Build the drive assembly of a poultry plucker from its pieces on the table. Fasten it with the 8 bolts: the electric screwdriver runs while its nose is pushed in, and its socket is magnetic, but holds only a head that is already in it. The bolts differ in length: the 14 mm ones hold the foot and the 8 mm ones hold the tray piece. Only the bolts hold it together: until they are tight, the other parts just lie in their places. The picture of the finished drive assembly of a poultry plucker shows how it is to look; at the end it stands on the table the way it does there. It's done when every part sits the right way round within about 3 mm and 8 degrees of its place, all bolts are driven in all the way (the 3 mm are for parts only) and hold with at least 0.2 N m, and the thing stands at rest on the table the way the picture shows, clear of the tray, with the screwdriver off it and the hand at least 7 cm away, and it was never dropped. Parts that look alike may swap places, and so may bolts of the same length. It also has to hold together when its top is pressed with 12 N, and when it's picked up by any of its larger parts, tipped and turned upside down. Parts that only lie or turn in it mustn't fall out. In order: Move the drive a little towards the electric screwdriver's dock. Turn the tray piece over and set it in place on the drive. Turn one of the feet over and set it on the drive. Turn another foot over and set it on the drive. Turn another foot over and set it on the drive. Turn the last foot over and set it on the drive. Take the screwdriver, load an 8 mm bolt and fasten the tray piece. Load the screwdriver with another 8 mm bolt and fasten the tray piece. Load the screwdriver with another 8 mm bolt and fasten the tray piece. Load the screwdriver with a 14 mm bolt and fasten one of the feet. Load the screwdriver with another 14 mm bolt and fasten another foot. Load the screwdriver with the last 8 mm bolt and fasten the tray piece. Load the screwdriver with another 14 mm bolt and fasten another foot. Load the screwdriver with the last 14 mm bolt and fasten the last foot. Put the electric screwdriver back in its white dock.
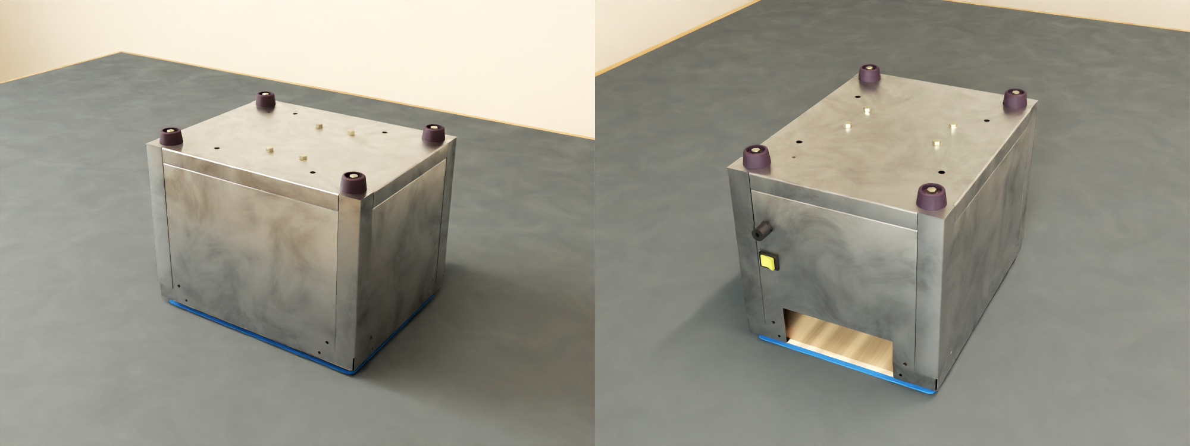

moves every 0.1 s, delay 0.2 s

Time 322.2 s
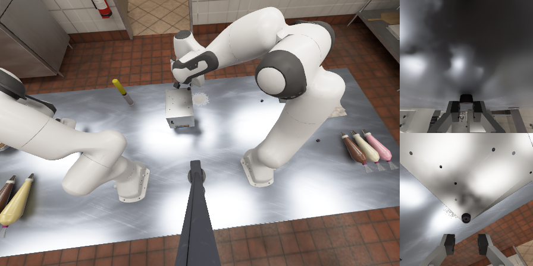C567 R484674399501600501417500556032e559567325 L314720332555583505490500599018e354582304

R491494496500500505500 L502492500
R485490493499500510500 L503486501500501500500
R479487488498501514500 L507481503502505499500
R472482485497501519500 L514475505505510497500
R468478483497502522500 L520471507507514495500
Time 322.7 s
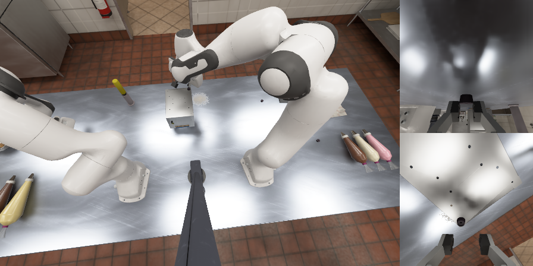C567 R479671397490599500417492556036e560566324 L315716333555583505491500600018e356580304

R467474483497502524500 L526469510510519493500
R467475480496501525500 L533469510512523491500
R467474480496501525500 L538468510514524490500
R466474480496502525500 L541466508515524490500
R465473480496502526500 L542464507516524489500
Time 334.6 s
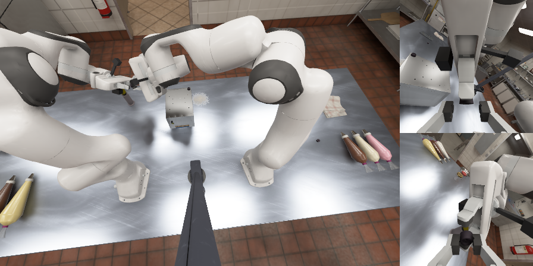C567 R420643370407534490469433567017e550570323 L419645369595509472484433427036e395562301

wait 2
L498501500
R503499501 L494503499
R506498502 L489504498
R510498504501500498500 L483506498500500501500
R515500506502499494500 L478507498501500503500
R522504511504498490500 L475506499502500507500
R528509517507497485500 L474503499504500513500
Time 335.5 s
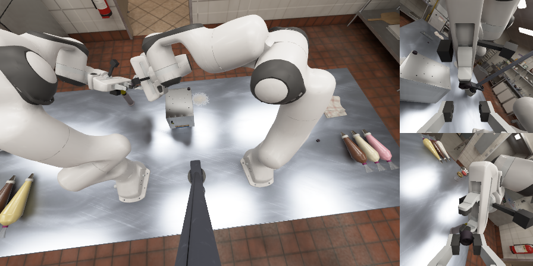C567 R423643372407536490467433567017e552569322 L414647369595510472485433427036e392563302

R532517524509496480500 L476499500506500519500
R533522530510495476500 L478495501507500524500
R533526533510494474500 L481492503508500528500
R532525533510493473500 L484491503508501529500e537493471
R531524531510492472500 L487492503507501526500
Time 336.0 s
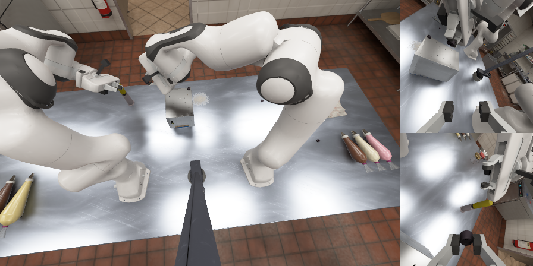C567 R439651383426567491440441554017e555568322 L401647369588541475506439421036e400559292

R528524526510491471500 L489494502506500521500
R521525518509490470500 L492496501505500514500
R513526510508490471500 L496497500503501509500
R505526502506491474500
R500525497505492479500 L500499500500500502500
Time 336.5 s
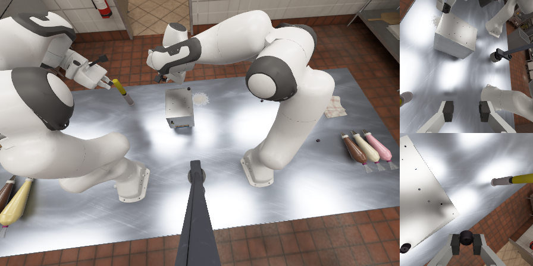C567 R452662396466594495412470536017e551571326 L395643370567571481525453415036e411558284

R496521495503494485500
R495517495502496491500
R496512497
R498507499
hold
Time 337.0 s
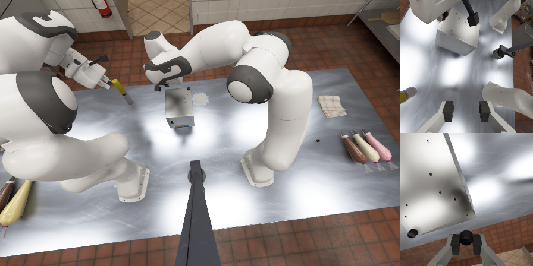C567 R452675395500600500403500523017e540579329 L395643370564574481527455415036e413558283

hold
R500500500
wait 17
R500501500
R500502500
R500505500
R500509501
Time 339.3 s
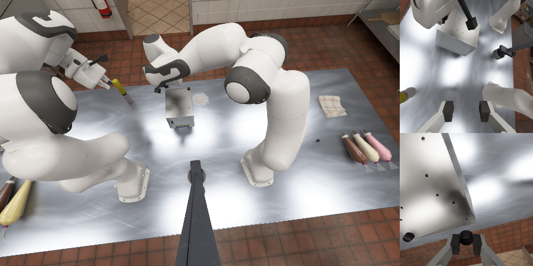C567 R452676396500600501403500523017e540579329 L395643370564574481526455415036e413558283

R500513501
R500515500
R500513500
R500510500
R499507500
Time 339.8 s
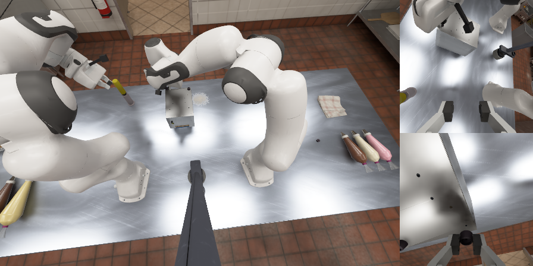C567 R452682396500600500403500523017e538581331 L395643370564574481526455415036e413558283

R500505500
hold
hold
R500501500500500500515
hold
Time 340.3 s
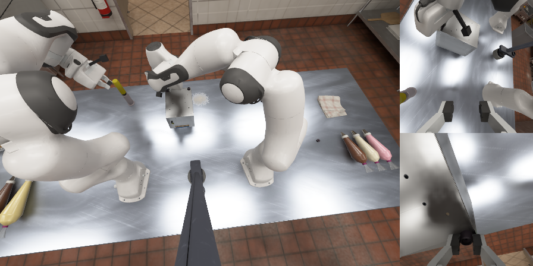C567 R452685396500600501403500523017e538582331 L395643370564574481526455415036e413558283

hold
hold
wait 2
R500499500
R501497500
R501495500
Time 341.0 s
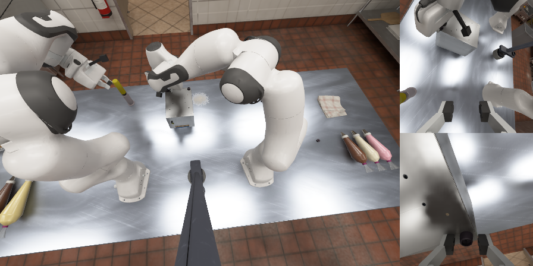C567 R452685396500600501403500523032e538582331 L395643370564574481526455415036e413558283

R500490500
R500485500
R500481500
R500482500
R501486500
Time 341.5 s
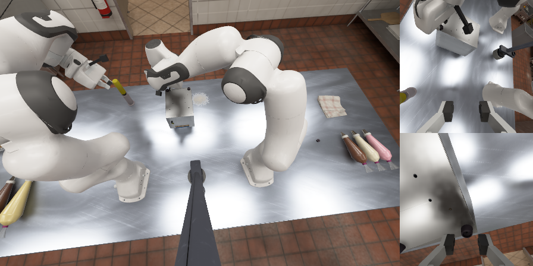C567 R452681396500600501403500523032e539580330 L395643370564574481526455415036e413558283

R501492500
hold
R500499500
hold
hold
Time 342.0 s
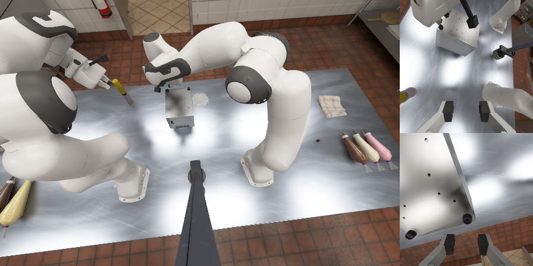C567 R452675396500600501403500523032e541578329 L395643370564574481526455415036e413558283

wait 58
R501500500500501500506
R506499500
R512498500499502501500
R522498501499504502500
R533499501498506503500
R544498501498508504500
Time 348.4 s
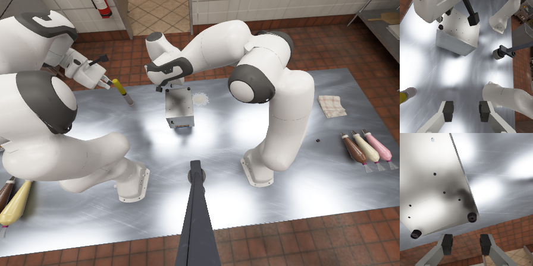C567 R457674396499600500404499527038e544575328 L395643370564574481526455415036e413558283

R551498501497509505500
R553499501497510505500
R553502501497510505500
R553506502496509505500
R553508502496509504500
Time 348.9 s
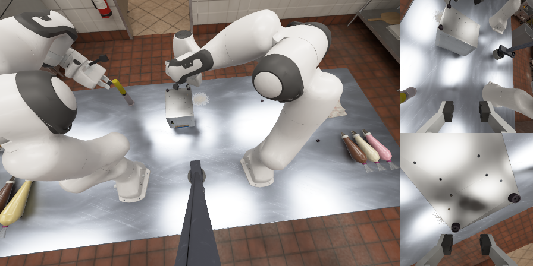C567 R483674396489599497410491542038e560566322 L395643370564574481526455415036e413558283

R552510502496510504500
R550510503496510504500
R551512504495509504500
R551511503495508504500
R553512502496509504500
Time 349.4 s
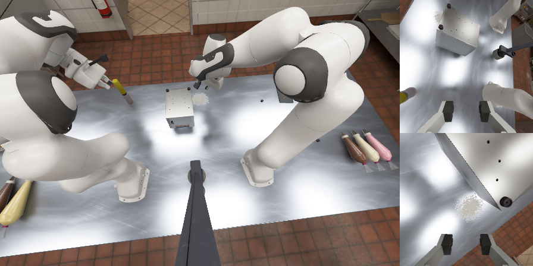C567 R508678397480598493419487557038e568562319 L395643370564574481526455415036e413558283

R552513502496509503500
R552514502495509503500
R550514501495509504500
R549515500495509504500
R549517500495508503500
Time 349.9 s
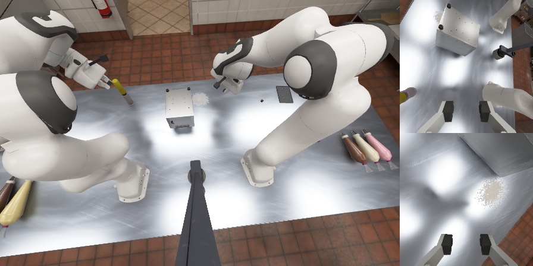C567 R538686399470595489431486571038e577561318 L395643370564574481526455415036e413558283

R549517501495508503500
R549516502494509503500
R552515502494509503500
R554515503494509503500
R553515503494508504500e503509522
